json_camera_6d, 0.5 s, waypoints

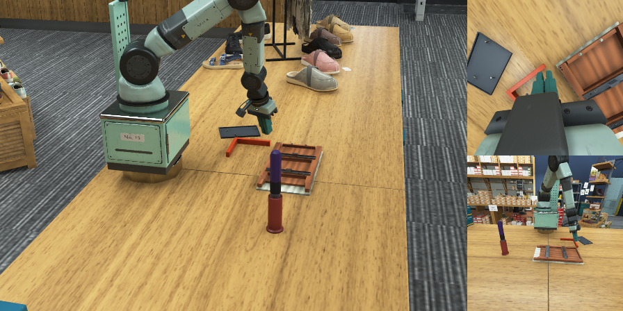R 117 -92 2141, 22 75 62, 76 26 -59, 6. Camera 901, -1 -90 -43
{"arm": {"position": [0.117, -0.092, 2.141], "rotation": [0.604, -0.609, 0.514, 0.765, 0.262, -0.588], "gripper": 0.006}}

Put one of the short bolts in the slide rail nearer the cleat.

{"arm": {"position": [0.152, -0.046, 2.060], "rotation": [0.295, -0.424, 0.857, 0.955, 0.114, -0.272], "gripper": 0.005}}
